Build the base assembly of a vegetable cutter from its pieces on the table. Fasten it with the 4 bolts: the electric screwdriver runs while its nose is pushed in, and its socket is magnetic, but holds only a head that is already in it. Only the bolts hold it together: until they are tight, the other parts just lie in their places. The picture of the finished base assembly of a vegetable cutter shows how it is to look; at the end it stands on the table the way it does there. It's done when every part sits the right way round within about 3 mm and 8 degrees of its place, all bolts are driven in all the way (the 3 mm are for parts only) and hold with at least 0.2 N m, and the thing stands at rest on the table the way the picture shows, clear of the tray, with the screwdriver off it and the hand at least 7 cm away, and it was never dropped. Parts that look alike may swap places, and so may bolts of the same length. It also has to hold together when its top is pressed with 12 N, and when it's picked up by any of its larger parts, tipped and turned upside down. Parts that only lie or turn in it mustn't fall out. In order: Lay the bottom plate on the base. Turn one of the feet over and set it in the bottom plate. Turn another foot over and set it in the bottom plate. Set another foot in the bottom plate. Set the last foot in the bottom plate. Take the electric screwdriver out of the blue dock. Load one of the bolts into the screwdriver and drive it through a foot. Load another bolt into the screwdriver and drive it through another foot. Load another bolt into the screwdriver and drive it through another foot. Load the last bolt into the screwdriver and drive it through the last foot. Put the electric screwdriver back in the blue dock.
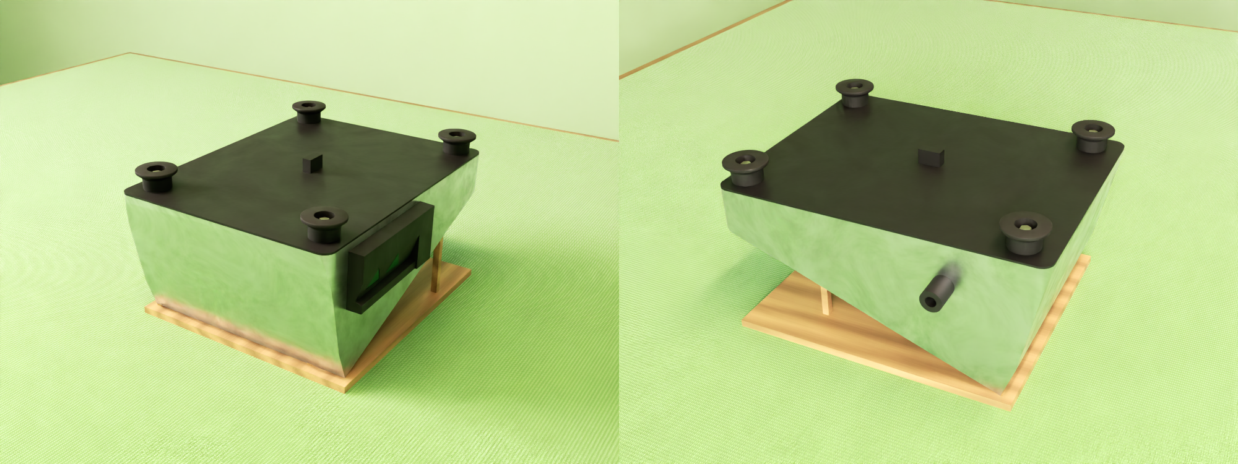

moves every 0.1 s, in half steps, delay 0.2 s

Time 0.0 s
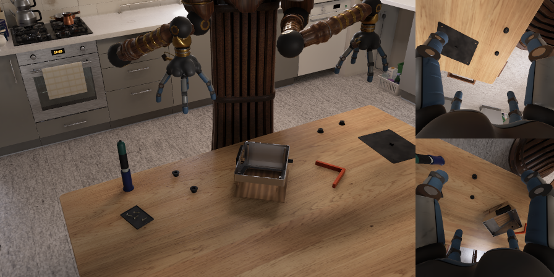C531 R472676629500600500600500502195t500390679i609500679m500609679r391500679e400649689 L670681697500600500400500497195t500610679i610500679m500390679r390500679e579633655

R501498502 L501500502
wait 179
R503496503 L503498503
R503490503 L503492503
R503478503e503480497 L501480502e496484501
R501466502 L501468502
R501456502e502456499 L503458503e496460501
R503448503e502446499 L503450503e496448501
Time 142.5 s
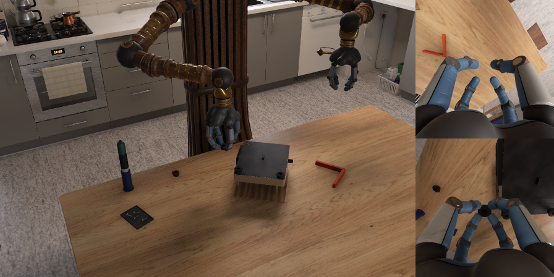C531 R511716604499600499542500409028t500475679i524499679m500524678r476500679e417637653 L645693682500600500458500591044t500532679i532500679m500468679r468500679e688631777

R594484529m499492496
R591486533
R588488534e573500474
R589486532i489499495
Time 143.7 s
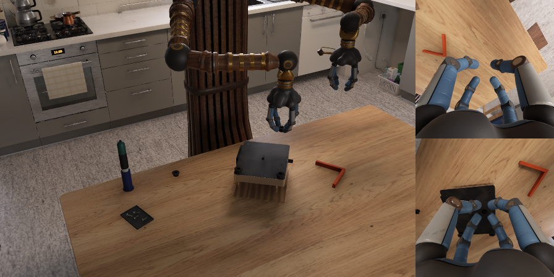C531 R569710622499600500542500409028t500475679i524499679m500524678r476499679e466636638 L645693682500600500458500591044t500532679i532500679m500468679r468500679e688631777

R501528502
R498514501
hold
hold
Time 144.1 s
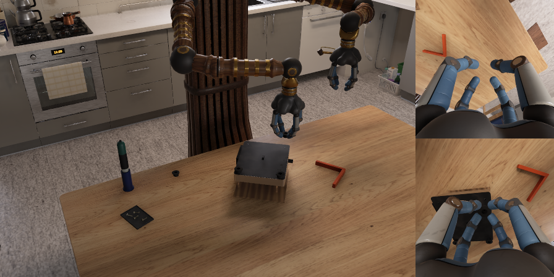C531 R574718624499600500542500409028t500475679i524499679m500524678r476499679e471640640 L645693682500600500458500591044t500532679i532500679m500468679r468500679e688631777

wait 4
Rr511498494
hold
Rr511499495
Rm500493496
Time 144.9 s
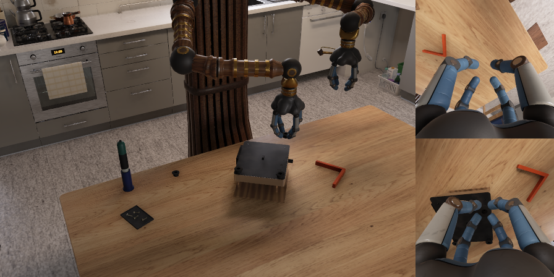C531 R574718624499600500542500409028t500475679i524499679m500524678r476499679e471640640 L645693682500600500458500591044t500532679i532500679m500468679r468500679e688631777

hold
hold
R496500501
R498512501
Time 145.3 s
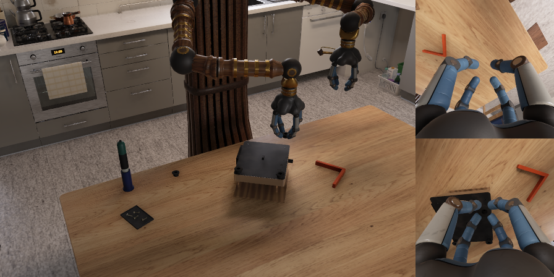C531 R574718624499600500542500409028t500475679i524499679m500524678r476499679e471640640 L645693682500600500458500591044t500532679i532500679m500468679r468500679e688631777

R498526501m500493497
R497536503
R497538503
R498532501e509512505
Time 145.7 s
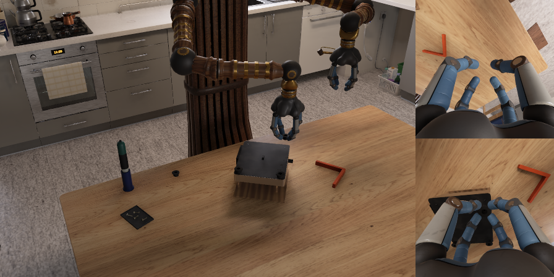C531 R574721624499600500542500409028t500475679i524499679m500524678r476499679e471642640 L645693682500600500458500591044t500532679i532500679m500468679r468500679e688631777

R498524501
R498516501
R499514502t500508496
hold
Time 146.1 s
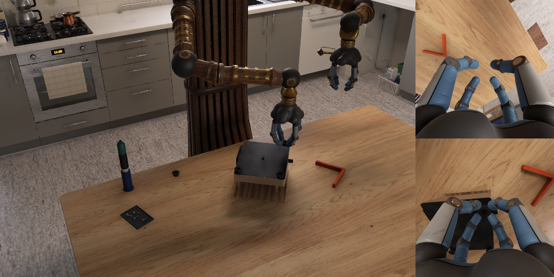C531 R574729624499600500542500409028t500475679i524499679m500524678r476499679e472645642 L645693682500600500458500591044t500532679i532500679m500468679r468500679e688631777

R498502501
hold
hold
hold
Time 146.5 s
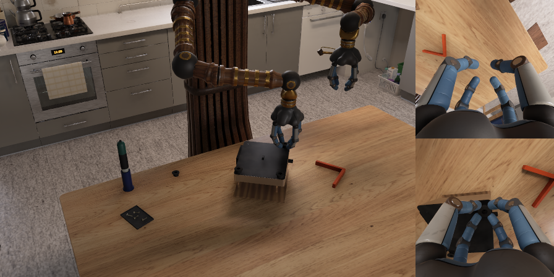C531 R574731624499600500542500409028t500476678i524500679m500524678r476499679e472646642 L645693682500600500458500591044t500532679i532500679m500468679r468500679e688631777

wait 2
R498502501
hold
Ri488498495
hold
R496498499
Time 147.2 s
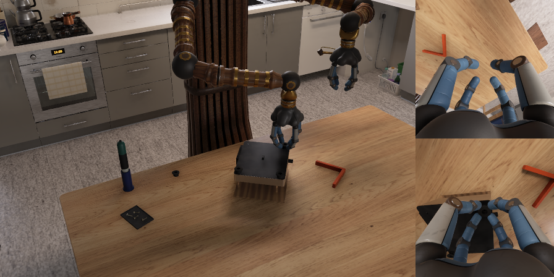C531 R574732624499600500542500409028t500476678i524500679m500524678r476499679e472647642 L645693682500600500458500591044t500532679i532500679m500468679r468500679e688631777

hold
Ri489499495
Rt500504499i495499498m500497499r505500498
Rt500499500i500499500m500501500r499500500
Ri501500500
